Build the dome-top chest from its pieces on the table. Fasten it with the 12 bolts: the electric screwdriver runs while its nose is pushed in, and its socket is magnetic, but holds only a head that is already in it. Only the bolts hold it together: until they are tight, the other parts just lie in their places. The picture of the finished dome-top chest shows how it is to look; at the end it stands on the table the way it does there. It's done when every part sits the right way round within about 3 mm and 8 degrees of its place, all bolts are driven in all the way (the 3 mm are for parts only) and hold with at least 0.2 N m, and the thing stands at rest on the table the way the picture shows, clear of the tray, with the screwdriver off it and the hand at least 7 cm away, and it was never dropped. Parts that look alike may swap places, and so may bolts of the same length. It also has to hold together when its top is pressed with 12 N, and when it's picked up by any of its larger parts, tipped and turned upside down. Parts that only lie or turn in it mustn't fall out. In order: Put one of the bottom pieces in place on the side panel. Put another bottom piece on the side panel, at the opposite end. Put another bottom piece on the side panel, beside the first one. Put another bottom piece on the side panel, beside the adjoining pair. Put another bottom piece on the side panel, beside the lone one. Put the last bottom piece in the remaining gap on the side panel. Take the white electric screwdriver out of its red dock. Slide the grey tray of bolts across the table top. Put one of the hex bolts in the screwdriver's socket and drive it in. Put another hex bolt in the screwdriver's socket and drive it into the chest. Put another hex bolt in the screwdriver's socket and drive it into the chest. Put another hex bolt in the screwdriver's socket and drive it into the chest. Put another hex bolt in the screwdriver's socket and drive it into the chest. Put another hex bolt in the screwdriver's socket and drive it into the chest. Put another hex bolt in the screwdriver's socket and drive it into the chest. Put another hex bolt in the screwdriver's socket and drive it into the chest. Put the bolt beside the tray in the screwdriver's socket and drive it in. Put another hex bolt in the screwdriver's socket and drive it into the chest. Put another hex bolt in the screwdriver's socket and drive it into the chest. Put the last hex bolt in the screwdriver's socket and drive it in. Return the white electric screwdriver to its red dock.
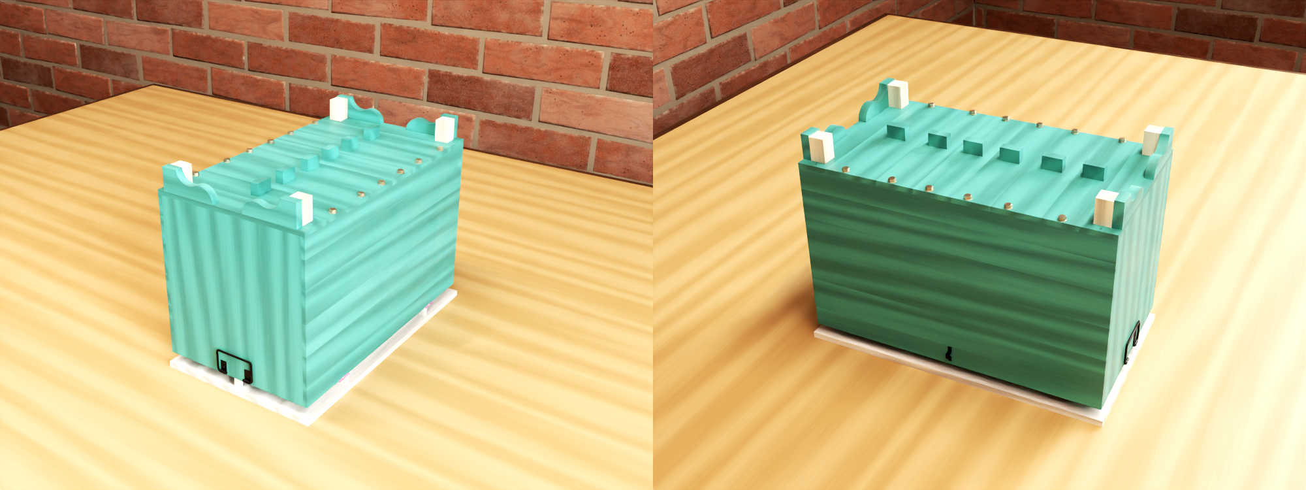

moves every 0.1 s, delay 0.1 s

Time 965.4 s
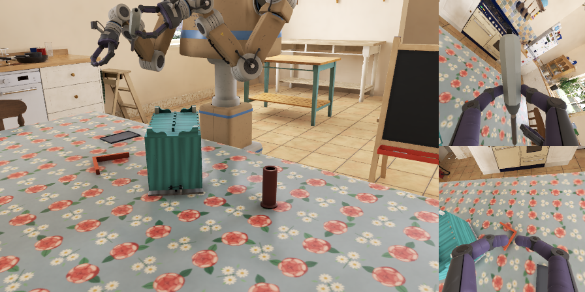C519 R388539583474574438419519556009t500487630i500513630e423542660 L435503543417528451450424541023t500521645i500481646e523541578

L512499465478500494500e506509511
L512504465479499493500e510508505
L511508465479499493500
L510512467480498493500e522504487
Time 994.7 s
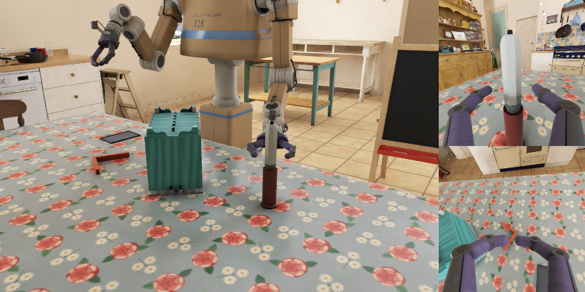C519 R389539583474574438419519556009t500487630i500513630e423542660 L532586477484502401401499516070t500544646i500457646e557554594

L503497517
L504497523
L504495525
L501492529503502499500
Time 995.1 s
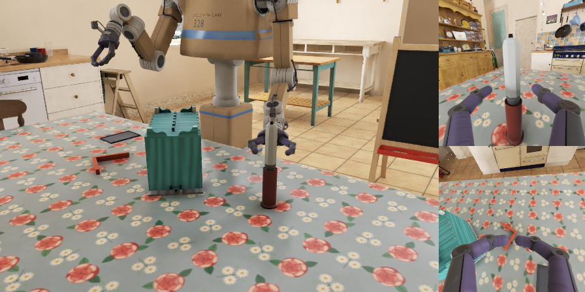C519 R389539583474574438419519556009t500487630i500513630e423542660 L534585483484503401401499516070t500544646i500457646e559555600

L496488532508504498500
L484479528514506497500
L471470520519507497500
L463465509520507497500
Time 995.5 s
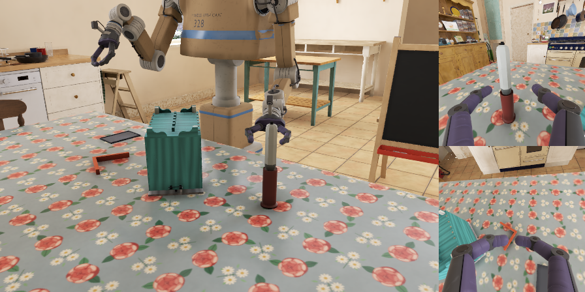C519 R389539583474574438419519556009t500487630i500513630e424542660 L528578495478521405403499522070t500544646i500457646e564555614

L461465500520507497500
L460464494519508497500
L462465491518507497500
L462463487518507497500
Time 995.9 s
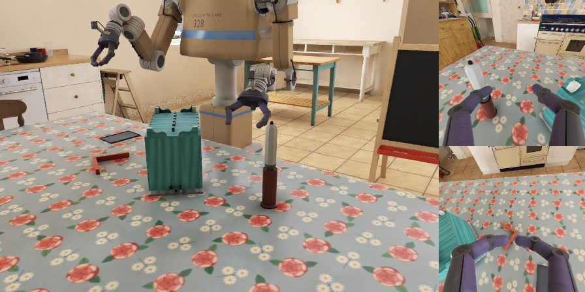C519 R389539583474574438419519556009t500487630i500513630e424542660 L513567494471543415405496530070t500544646i500457646e560556607

L464463483517506497500
L466463480516506497500
L467463480515505497500
L469463480514505498500
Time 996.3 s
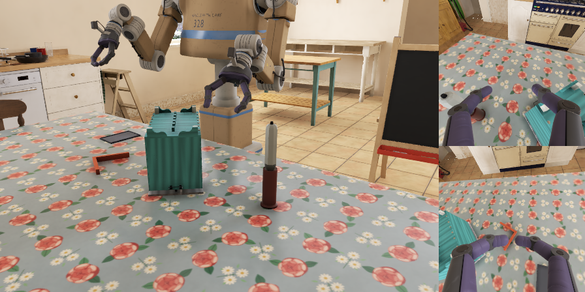C519 R389539583474574438419519556009t500487630i500513630e423542660 L497551485466564431408491537070t500544646i500457646e539548579

L474466481512505498500
L481472485509504499500
L488478489506502499500
L495488494
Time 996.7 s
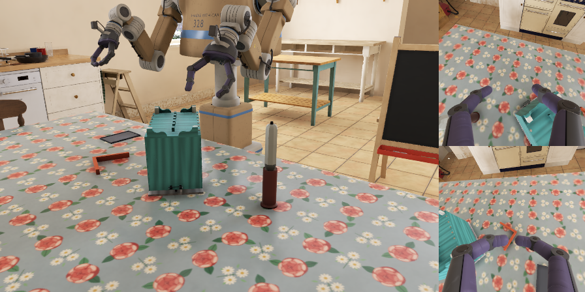C519 R389539583474574438419519556009t500487630i500513630e423542661 L488540479464573442409488541070t500544646i500457646e529535565

L499494499501500500500
hold
hold
hold
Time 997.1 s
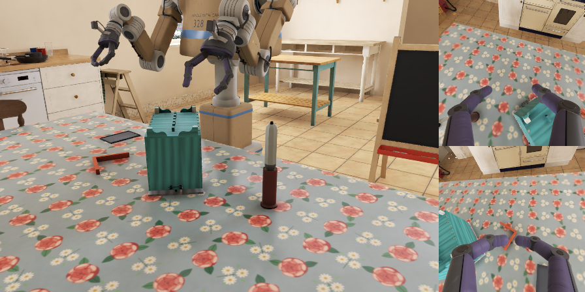C519 R389539583474574438419519556009t500487630i500513630e423542661 L488539478464574443409487540070t500544646i500457646e528534564

hold
hold
hold
hold
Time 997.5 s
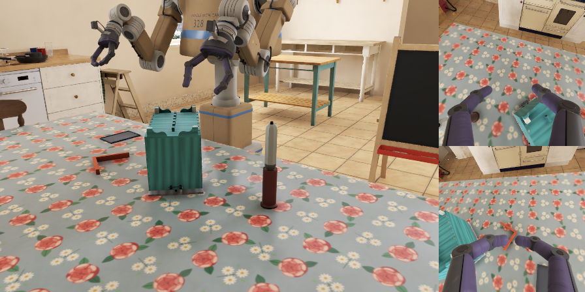C519 R389539583474574438419519556009t500487630i500513630e423542660 L488539478464574443409487540070t500544646i500457646e528534564

hold
hold
hold
hold
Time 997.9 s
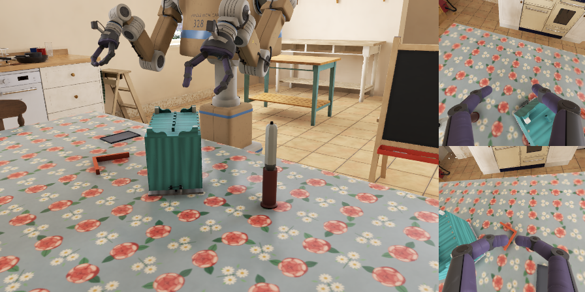C519 R389539583474574438419519556009t500487630i500513630e423542660 L488539478464574443409487540070t500544646i500457646e528534564

done
